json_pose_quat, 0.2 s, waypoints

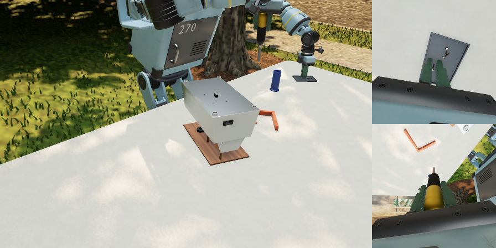R 476 -50 397, -25 44 -86, -87 -49 0, 31. L 349 618 15, 3 4 -100, 78 -62 0, 9. Base. Camera 1072 -947 620, -63 59 -51, 67 74 1
{"right": {"position": [0.476, -0.050, 0.397], "rotation": [0.130, -0.833, 0.488, 0.226], "gripper": 0.031}, "left": {"position": [0.349, 0.618, 0.015], "rotation": [0.010, -0.900, -0.435, -0.022], "gripper": 0.009}, "base": [0.000, 0.000, 0.000]}

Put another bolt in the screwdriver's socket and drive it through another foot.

{"right": {"position": [0.476, -0.050, 0.398], "rotation": [0.131, -0.833, 0.488, 0.227], "gripper": 0.000}, "left": {"gripper": 0.010}}
